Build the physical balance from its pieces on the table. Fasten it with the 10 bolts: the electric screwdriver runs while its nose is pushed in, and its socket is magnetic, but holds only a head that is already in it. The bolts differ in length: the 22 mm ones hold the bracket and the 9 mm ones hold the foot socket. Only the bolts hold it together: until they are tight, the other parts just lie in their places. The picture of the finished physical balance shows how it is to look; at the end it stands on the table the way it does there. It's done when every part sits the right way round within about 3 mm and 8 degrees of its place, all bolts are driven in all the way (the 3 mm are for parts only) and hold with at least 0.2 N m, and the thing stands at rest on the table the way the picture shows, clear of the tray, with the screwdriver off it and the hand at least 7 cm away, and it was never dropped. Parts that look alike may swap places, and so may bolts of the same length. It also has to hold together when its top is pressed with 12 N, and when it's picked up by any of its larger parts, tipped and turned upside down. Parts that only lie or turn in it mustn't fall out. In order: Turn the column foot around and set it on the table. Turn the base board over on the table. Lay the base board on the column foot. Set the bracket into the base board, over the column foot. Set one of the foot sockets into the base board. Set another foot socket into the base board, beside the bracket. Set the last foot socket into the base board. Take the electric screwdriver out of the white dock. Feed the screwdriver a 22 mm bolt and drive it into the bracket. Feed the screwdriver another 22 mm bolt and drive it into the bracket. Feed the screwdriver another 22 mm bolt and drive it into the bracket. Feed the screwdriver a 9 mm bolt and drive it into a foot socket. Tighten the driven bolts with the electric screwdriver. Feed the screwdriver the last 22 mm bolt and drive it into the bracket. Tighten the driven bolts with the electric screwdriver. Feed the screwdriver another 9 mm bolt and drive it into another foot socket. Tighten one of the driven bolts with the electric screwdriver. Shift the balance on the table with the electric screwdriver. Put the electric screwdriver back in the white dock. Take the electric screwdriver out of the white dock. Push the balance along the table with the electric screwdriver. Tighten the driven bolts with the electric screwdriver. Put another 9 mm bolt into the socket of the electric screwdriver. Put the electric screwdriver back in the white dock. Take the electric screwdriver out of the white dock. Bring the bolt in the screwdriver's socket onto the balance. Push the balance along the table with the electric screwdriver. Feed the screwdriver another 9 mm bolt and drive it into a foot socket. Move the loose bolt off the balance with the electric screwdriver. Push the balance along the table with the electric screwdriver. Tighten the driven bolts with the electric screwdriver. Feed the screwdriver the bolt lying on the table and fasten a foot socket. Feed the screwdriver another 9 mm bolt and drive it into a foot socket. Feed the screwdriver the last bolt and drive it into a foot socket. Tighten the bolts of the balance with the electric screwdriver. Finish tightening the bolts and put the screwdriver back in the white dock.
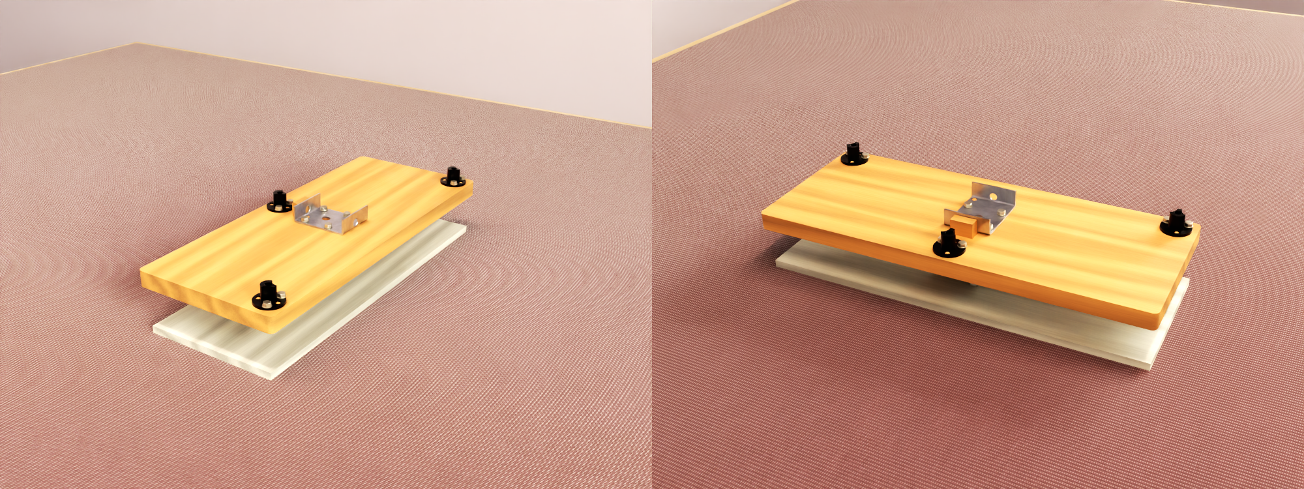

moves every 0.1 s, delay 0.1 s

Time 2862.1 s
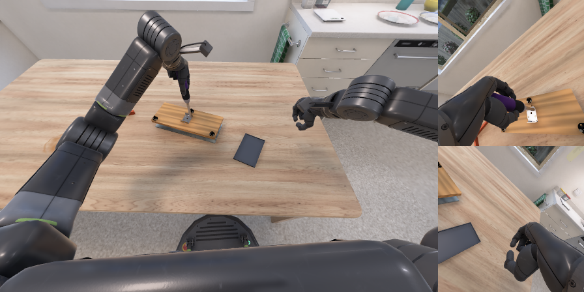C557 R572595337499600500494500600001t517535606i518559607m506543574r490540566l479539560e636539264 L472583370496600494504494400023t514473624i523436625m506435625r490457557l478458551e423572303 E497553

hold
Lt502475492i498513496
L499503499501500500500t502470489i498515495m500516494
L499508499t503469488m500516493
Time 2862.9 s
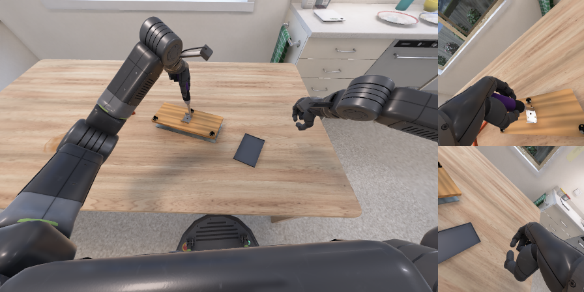C557 R572595338499600500494500600001t517535606i518559607m506543574r490540566l479539560e636539265 L472585371495600495504496400022t518473624i523436625m506436625r490457556l478458551e423574303 E497553

L499507499499500500500t498469488i498516494m500514494
Lt494469488
hold
Lt496470489i498515495m500513495
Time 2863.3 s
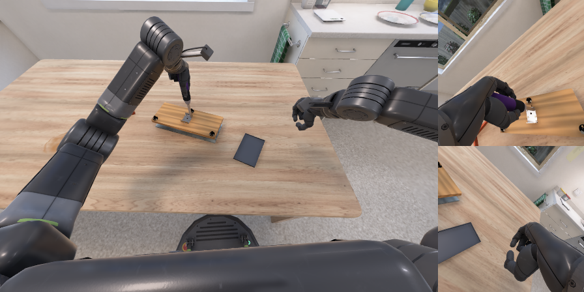C557 R572595338499600500494500600001t517535606i518559607m506543574r490540566l479539560e636539265 L472585371495600495505495400022t517473624i523436625m506436625r490457556l478458551e423573303 E497553

L499504499t497472490i498514495m500513495
L499501499t497473491i498513496m500512496
L499498499t497474491
L499498498t497475491i498512496m500511495
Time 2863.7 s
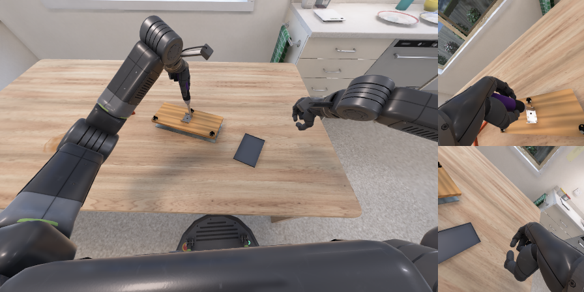C557 R572595338499600500494500600001t517535606i518559607m506543574r490540566l479539560e636539265 L472584371495600495504495400022t516473624i523436625m506436625r490457556l478458551e423573303 E497553

L499499498t497476492
hold
Li499512496m500511496
hold
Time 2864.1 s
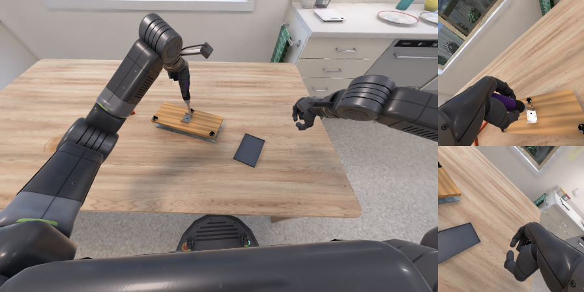C557 R572595337499600499494500600001t517535606i518559607m506543574r490540566l479539560e636539264 L472584370495600495504495400022t515473624i523436625m506436625r490457556l478458551e423573303 E497553

Lt497477492
hold
hold
hold
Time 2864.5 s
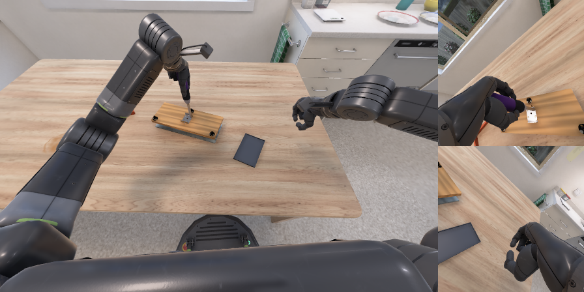C557 R572595337499600500494500600001t517535606i518559607m506543574r490540566l479539560e636539264 L472584370495600495504495400022t515473624i524436625m506435625r490457556l478458551e423573303 E497553

hold
Lt497477493
hold
hold
